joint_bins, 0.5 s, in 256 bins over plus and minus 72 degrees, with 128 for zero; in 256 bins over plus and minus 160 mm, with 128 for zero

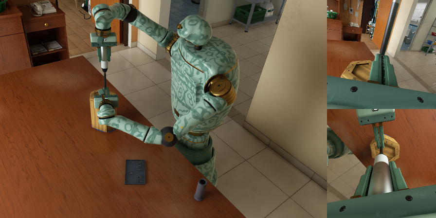R joints 135 19 -98 71 -108 131 -75, 522 -113 445, 0 0 -100, 99 -17 0, 31. L joints 64 8 -48 68 -76 78 -97, 522 -103 274, -26 -97 -1, -97 26 0, 3. Torso joints 281. Base. Camera 835 1080 1133, -38 -69 -62, -90 42 9

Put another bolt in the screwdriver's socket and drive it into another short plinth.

128 128 128 128 128 128 128 0 127 128 128 127 128 128 126 14 128 128 128 128
